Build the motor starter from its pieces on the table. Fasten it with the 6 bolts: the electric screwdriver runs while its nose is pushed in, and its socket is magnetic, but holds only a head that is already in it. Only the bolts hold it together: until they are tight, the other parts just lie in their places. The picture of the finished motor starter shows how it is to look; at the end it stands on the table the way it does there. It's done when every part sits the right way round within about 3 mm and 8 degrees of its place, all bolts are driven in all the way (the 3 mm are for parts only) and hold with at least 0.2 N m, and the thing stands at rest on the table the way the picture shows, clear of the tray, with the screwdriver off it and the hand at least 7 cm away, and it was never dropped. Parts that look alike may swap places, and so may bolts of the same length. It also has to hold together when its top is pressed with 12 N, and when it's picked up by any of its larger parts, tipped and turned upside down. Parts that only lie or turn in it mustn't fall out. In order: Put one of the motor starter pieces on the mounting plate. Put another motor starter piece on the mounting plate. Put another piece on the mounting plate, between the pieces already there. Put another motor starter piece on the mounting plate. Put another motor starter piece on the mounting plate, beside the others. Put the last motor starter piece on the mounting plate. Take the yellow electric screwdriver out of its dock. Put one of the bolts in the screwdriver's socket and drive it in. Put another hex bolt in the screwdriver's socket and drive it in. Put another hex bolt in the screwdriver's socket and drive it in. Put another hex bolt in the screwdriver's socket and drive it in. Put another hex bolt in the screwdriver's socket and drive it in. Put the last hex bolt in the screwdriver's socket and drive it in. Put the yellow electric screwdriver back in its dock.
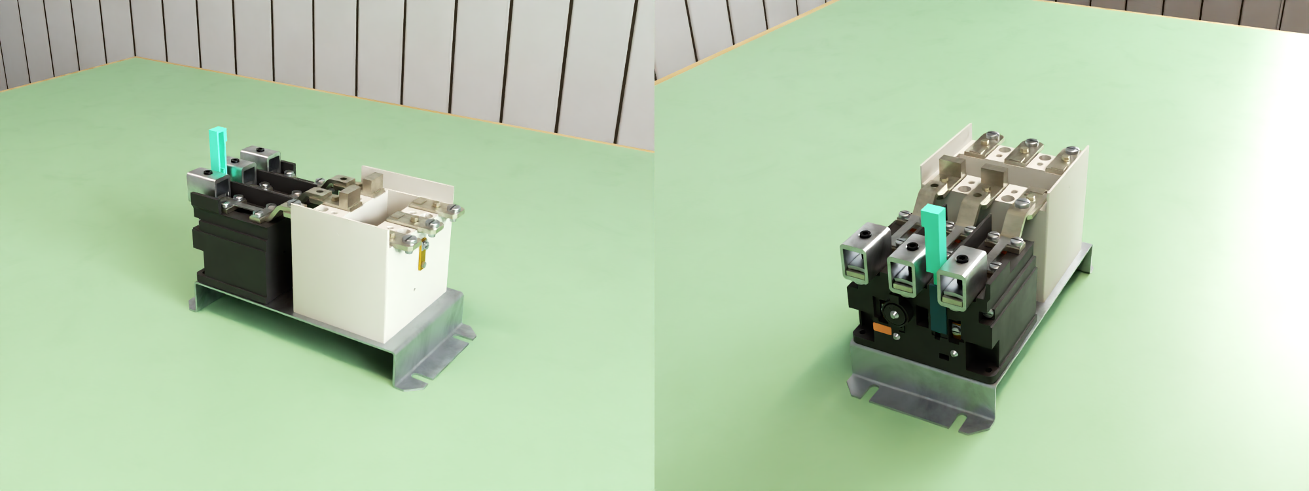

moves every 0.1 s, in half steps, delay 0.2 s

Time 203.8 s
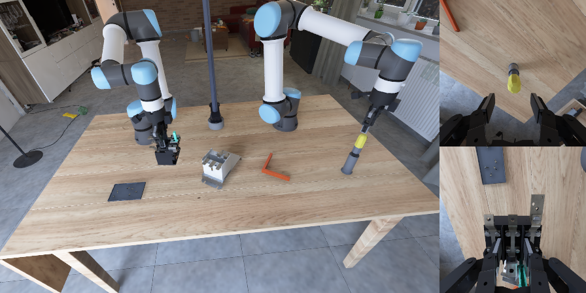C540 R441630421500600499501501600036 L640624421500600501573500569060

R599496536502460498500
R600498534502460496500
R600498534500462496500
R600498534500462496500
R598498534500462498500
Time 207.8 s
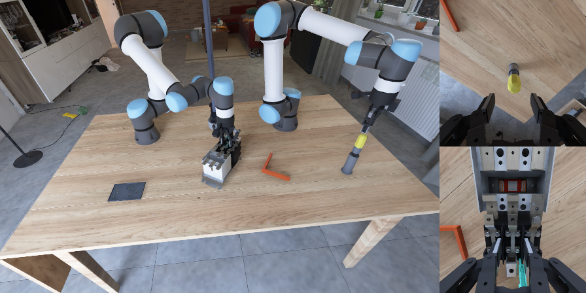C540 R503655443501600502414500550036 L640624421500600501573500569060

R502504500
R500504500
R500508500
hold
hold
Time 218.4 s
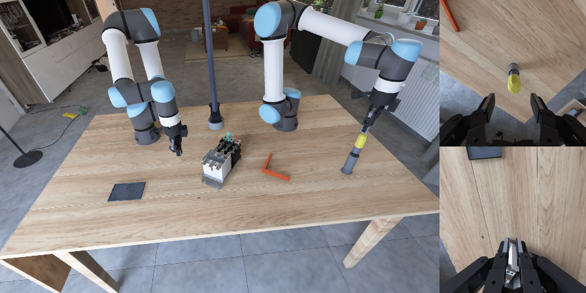C540 R448646420502600500510499600012 L640624421500600500573500569060

R403508458500560504500
R405518458498560504500
R407530460498560502500
R407544460500562502500
R413552461500560502500
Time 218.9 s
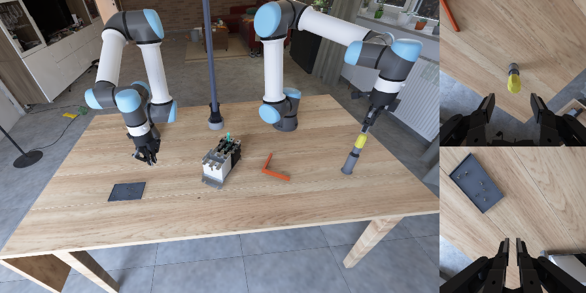C540 R421648408501600500562500579012 L641624421500600500573500569060

R415558463498560504500
R417558463498560504500
R423552466498554502500
R432546468500548502500
R450534476500536502500
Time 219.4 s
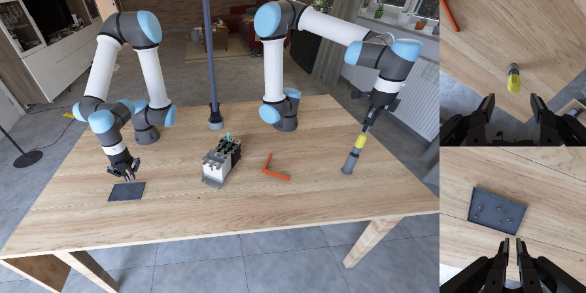C540 R397662398501600499594500533012 L641624421500600500573500569060

R467524485498522502500
R485510493498510502500
hold
hold
hold
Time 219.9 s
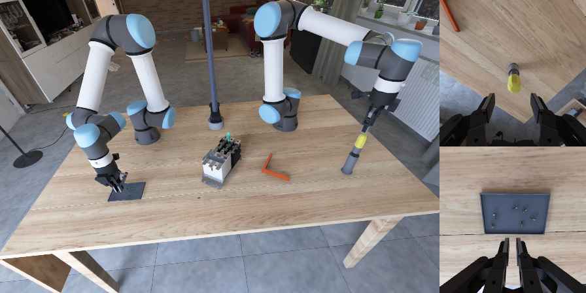C540 R385670393500600499600500505012 L641624421500600501573500569060

hold
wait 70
R500502502500504500500 L500502500500500500490
R500504504500512500500 L500508500
R499506508500522500500 L502518502
R499508512500538500500 L502530502500498500500
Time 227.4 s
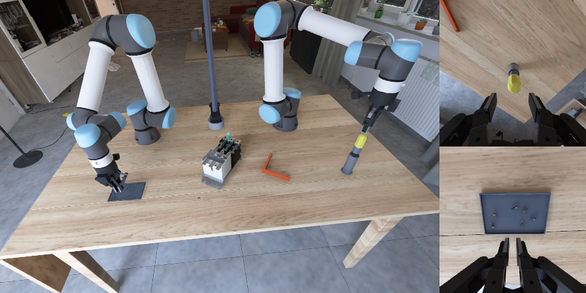C540 R385670393500600499600500502012 L641624421500600501573500569049

R497510516500550500500 L502538502
R496512520500558500500 L502542502
R496514522500562500500 L502544502
R496514522500564500500 L502542502
R496516522500564500500 L500538502
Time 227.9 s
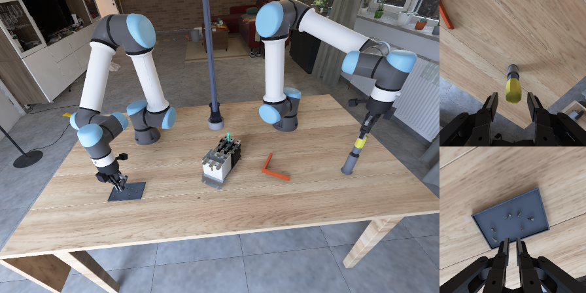C540 R385673398500600499592499461012 L641633421499600501572500569050

R496514522500564500500 L500526500
R496514522500562500500 L500516500
R496514520500560500500
R499514518502552500500 L500502500500498500460
R499508512500538502500 L500500500500498500460
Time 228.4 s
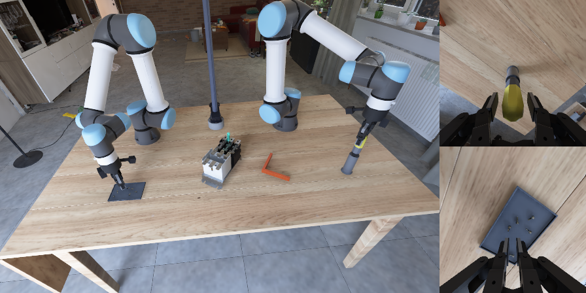C540 R384677403500600499554499416012 L641641422500600501572500569050

R499504508500524502500 L500500500500500500460
R500502504500510500500 L500498500
L500492500
L500484500
L500472500
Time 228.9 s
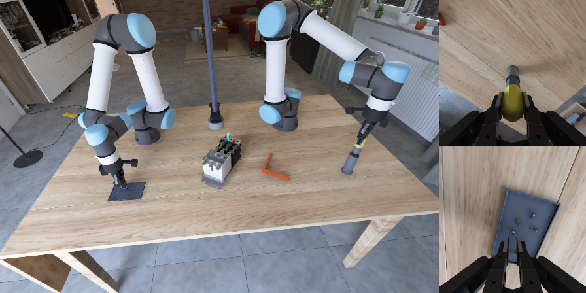C540 R383678406500600499531499405012 L641641422500600501572500570030

L500458500
L500446500
L500438500
L500430498
L500424498
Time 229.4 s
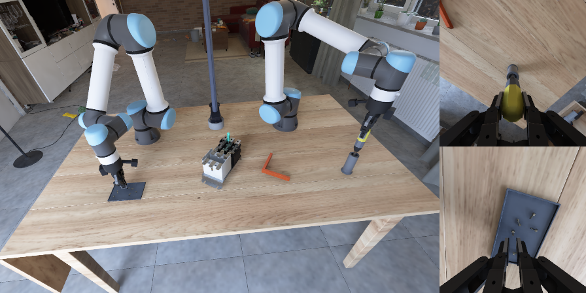C540 R383678406500600499531499405012 L641631422500600501572500570030

L500422498
L500430500
L500442500
L502458500
L502474500
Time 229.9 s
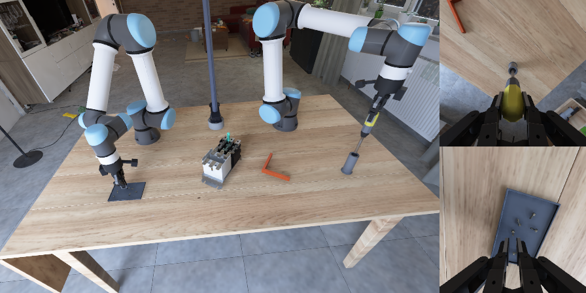C540 R383678406500600499531499405012 L641612421500600500572500570030

L500488500
hold
hold
hold
hold
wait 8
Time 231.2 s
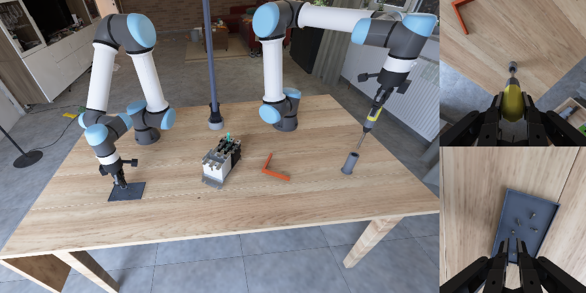C540 R383678406500600499531499405012 L641607421500600501572500570030

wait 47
R500504500
R500508500
R500516500
R500522500
R500520500
R500512500
R500508500
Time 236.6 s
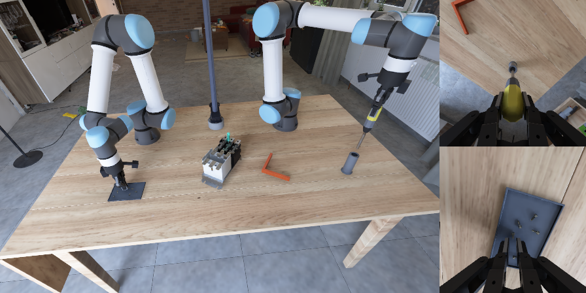C540 R383682406500600499531499405012 L641607421500600501572500570030

R500506500
R500506500
R500506500500500500488
hold
hold
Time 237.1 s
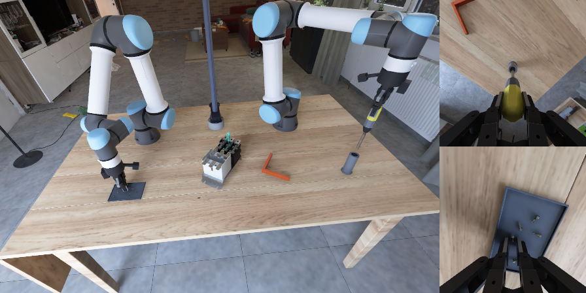C540 R383683406500600499531499405012 L641607422500600501572500570030

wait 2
R500502500
R500498500
R500490500
R500480500
R502476500
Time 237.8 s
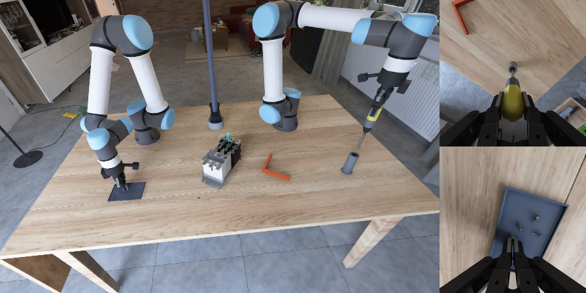C540 R383683406500600499531499405002 L641607421500600501572500570030

R502476500
R500478500
R498484500
hold
hold
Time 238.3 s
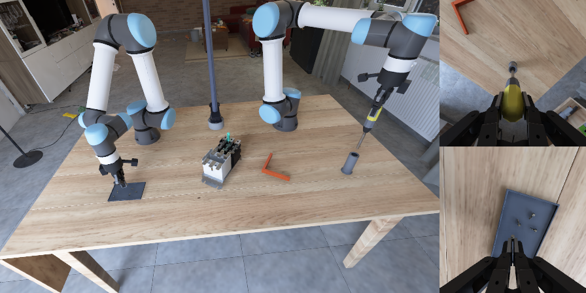C540 R384677406500600499531499405002 L641607421500600501572500570030

hold
hold
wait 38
L498498500
R504498500500502498500 L488498499500502502500
R510496501500502496500 L472498500500504504500
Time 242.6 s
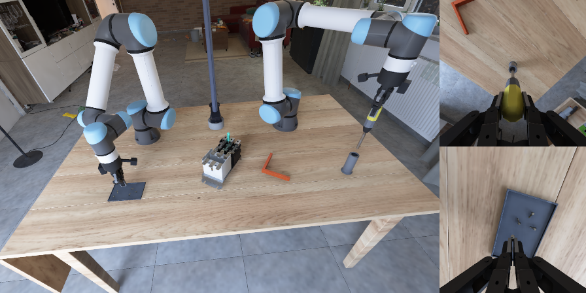C540 R383677406500600499531499405002 L641607421500600501572500570030

R516492503500502494500 L450496500500506506500
R520490506501502492500 L428496500499510508500
R526486506501502490500 L408496501499512510500
R534484507501504488500 L398498500497512512500
R540480507501504484500 L396498500497512512500
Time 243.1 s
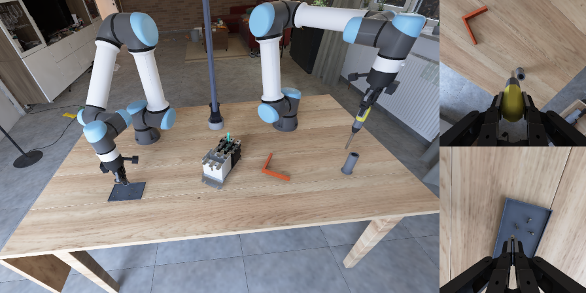C540 R387675407505600499529498404002 L628607422495600501576504565030

R543478510501504482500 L396498502497514514500
R545476510504506480500 L396496500497514514500
R549474510504506480500 L396496500497514514500
R547474512504506480500 L398496500497512514500
R547474512504506480500 L398496500497512514500
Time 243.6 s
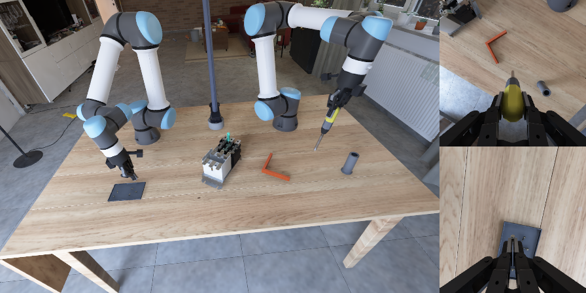C540 R399669409519598500525495403002 L600607422485599500582513555030

R547476510504504480500 L398494498495512512500
R549474510504504480500 L396494498495514514500
R549474512504506478500 L398494498495514514500
R549474512504506478500 L398496500495512514500
R549476510506504480500 L394494499495512514500
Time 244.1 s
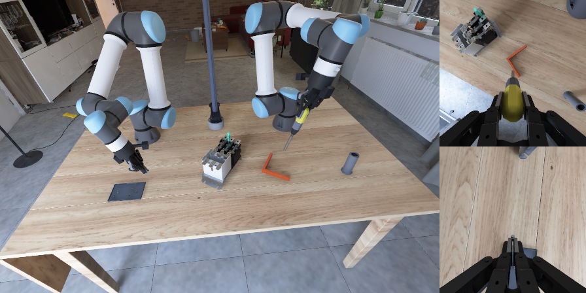C540 R412662412536593501519494402002 L572606422474597499586524544030

R547476510506504480500 L394494499495512514500
R547476510504504480500 L396494500495512514500
R549474510504506480500 L396494498493512513500
R549474510506506478500 L396494498493512513500
R547474510506504478500 L396496500493512515500
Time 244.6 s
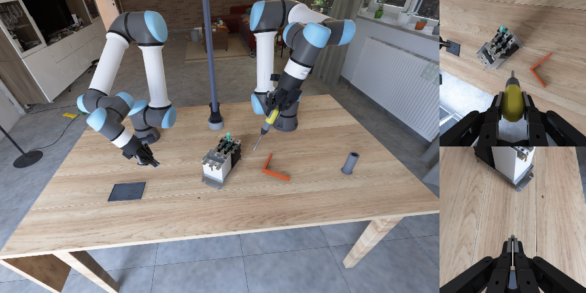C540 R425655415552585503514495401002 L544605422464593499588534533030

R547478510506504480500 L394496499493512515500
R545482510503504484500 L394496499493512513500
R539488509503502486500 L396496498491512513500
R536492507503502486500 L396496498491512515500
R532498505503502488500 L398496498493512513500
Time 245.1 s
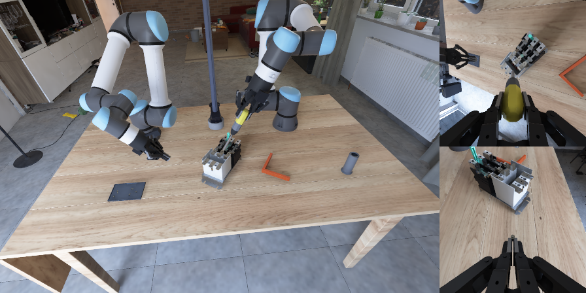C540 R438650418565576504509497400002 L516605422454589498587545521030

R528504504503502492500 L398498498493510513500
R522508504 L408504497493508513500
R518510501 L422510498493506511500
R514510501 L440516497495504508500
R510508501 L458520497496502506500
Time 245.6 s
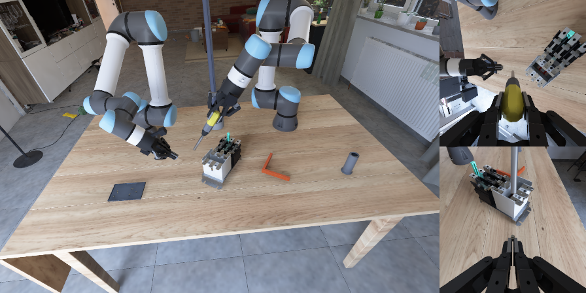C540 R446650419570571505508499400002 L490606422445584497583555509030

R506506500 L476518498498502504500
R504504500 L488514499
hold
L498502498
hold
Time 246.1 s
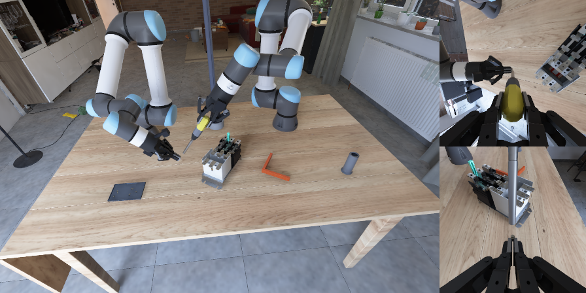C540 R448652419570571505508499400002 L481610422443582497582557507030

hold
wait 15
L498500500
L494506500
L488510499
L486510499
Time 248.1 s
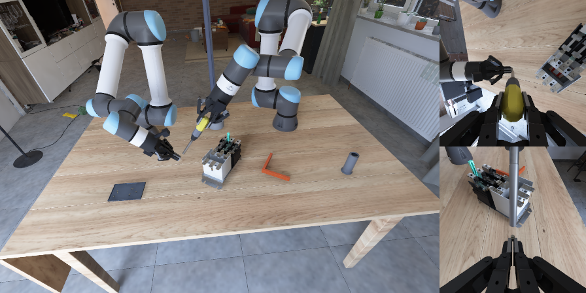C540 R448652419570571505508499400002 L481611422443582497582557506030

L488508499
L492506499
L496504500
hold
L500500498
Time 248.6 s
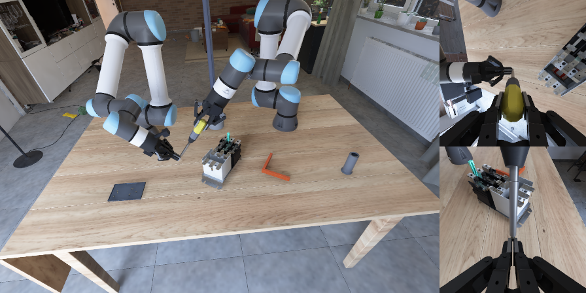C540 R448652419570571505508499400002 L478613421443582497582557507030

L500500500
hold
R500498500
L498498502
L498498500
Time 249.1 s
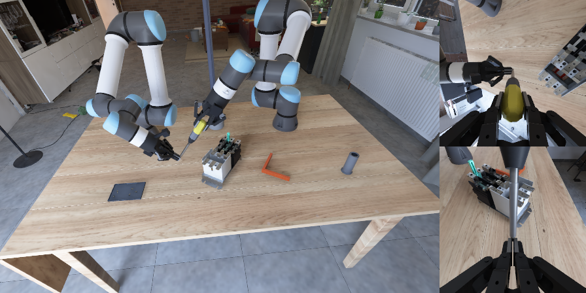C540 R448652419570571505508499400002 L478614421443582497582557507030

hold
L500500500
hold
hold
L500500500
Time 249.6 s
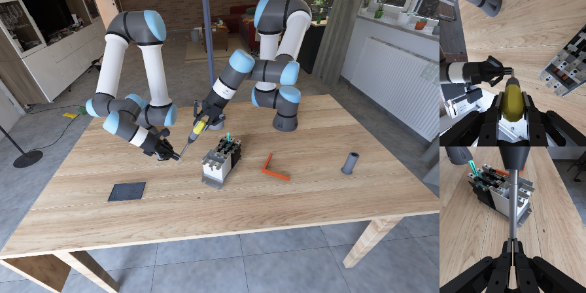C540 R448652419570571505508499400002 L477614421443582496582557506030

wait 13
R500500500500500498514
R500500500500500498505
hold
hold
L502496500
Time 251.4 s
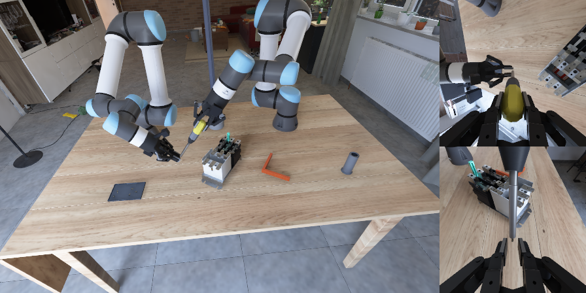C540 R448652419571570505508499400009 L477614421443582497582557507030

L504494500
L506490500
L508488501
L510484501
L510484499
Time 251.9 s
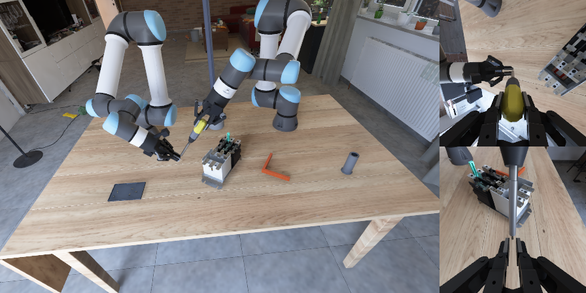C540 R448652419571570505508499400011 L478613422443582497582557506030

L510484499
L506490500
L504492500
hold
hold
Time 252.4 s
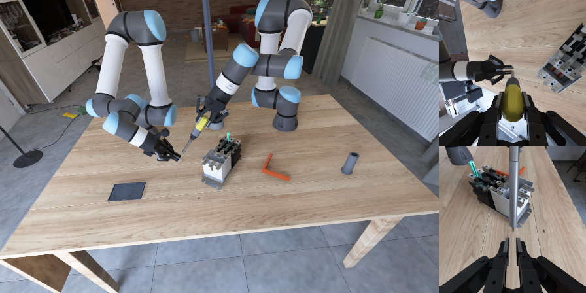C540 R448652419571570505508499400011 L480610422443582497582557507030

hold
hold
hold
hold
hold
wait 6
